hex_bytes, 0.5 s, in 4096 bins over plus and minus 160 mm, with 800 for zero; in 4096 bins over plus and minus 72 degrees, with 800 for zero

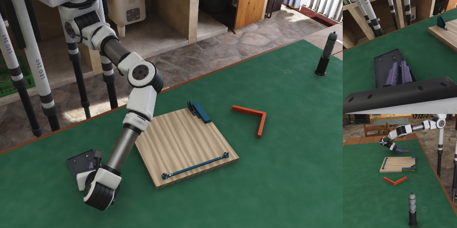R -252 877 716, -26 47 85, 96 0 29, 10. Base. Camera 896, 0 67 74, 100 0 0

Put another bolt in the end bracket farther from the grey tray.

800800800800800800F0A800800800
